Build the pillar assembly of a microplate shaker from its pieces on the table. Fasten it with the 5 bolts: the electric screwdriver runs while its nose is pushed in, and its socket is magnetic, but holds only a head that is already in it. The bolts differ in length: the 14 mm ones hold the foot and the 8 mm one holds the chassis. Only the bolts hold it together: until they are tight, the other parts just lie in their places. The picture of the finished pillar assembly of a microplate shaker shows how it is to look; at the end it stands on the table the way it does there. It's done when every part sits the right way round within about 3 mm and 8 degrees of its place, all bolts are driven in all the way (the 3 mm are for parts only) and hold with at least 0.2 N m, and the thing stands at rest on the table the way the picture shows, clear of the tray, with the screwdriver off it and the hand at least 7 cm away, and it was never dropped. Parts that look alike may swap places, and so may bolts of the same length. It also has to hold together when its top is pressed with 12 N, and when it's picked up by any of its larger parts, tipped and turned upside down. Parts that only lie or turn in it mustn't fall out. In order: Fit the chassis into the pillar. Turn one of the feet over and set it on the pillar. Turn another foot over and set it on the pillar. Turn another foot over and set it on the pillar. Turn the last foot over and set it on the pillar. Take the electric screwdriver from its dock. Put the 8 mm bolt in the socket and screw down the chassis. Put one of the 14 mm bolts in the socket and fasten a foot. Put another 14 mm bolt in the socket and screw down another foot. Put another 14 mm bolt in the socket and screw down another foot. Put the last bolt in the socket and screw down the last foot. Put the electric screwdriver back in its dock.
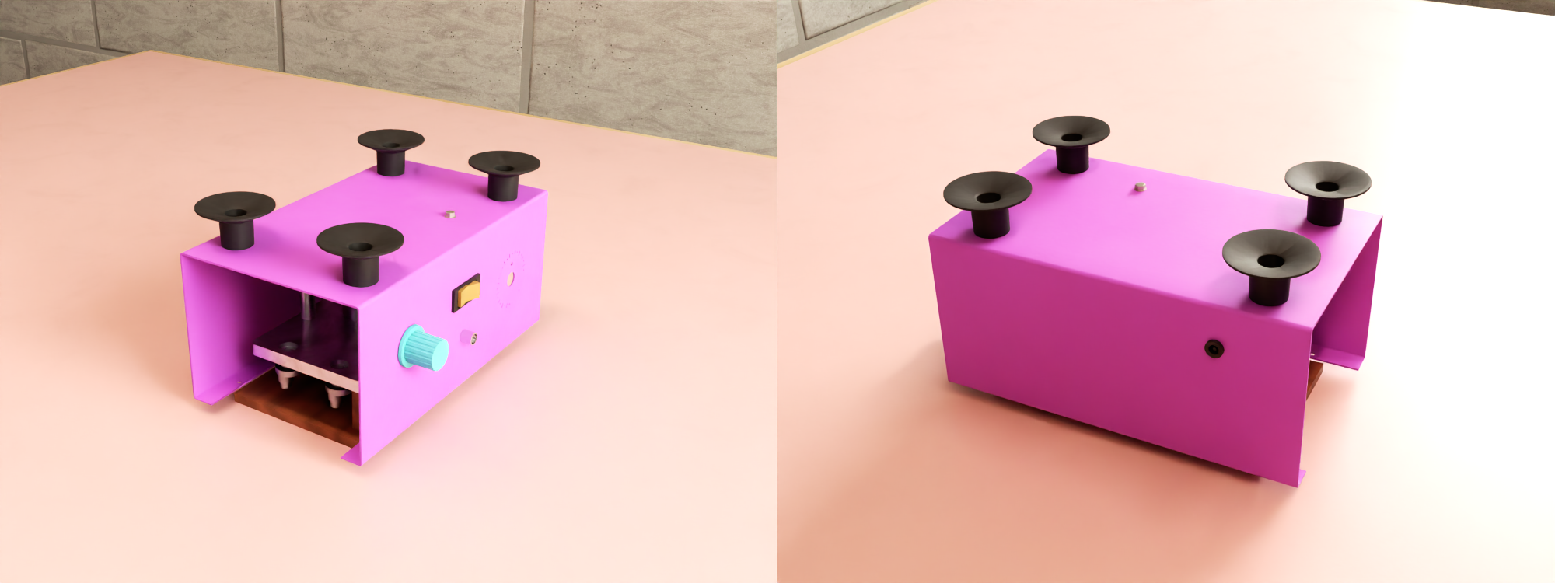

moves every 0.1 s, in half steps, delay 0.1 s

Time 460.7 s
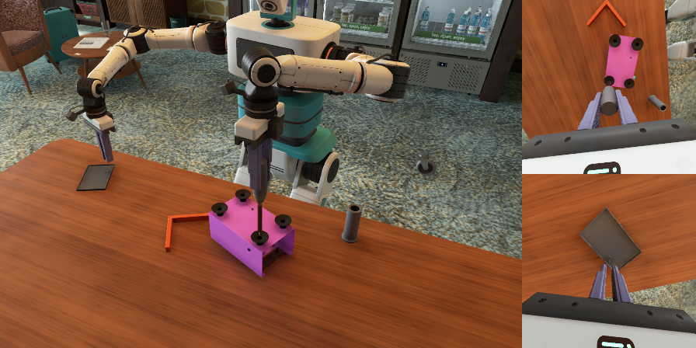C536 R368698541500600500430500571013e392615611 L501637427500600500548500588032e570587454

L501514503
L499510502
L500506500
L500506500
L500506500
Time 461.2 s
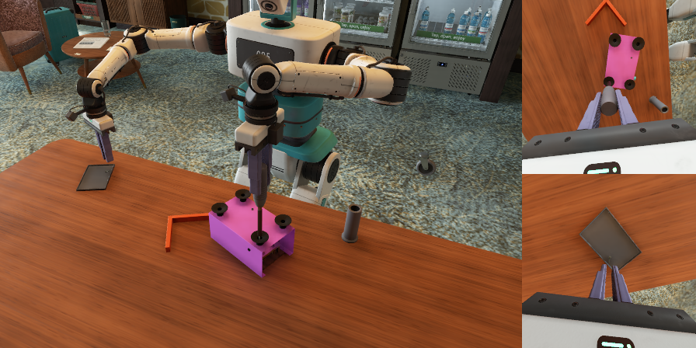C536 R368698541500600500430500571013e392615611 L501641427500600500548500588032e571588453

L500506500
L501504498
L501504498
hold
L500502500
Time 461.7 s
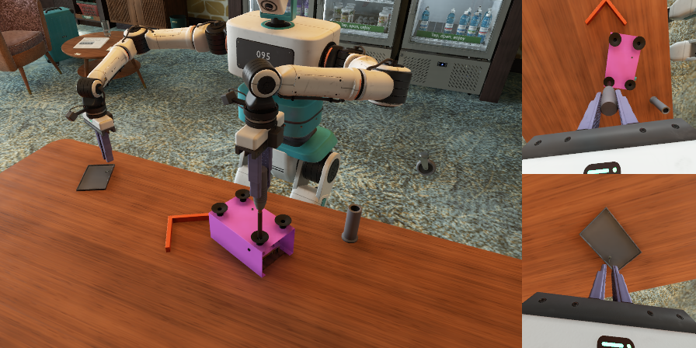C536 R368698541500600500430500571013e392615611 L501643427500600500548500588032e571589453

hold
L500498500
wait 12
L501500498
hold
L501502498
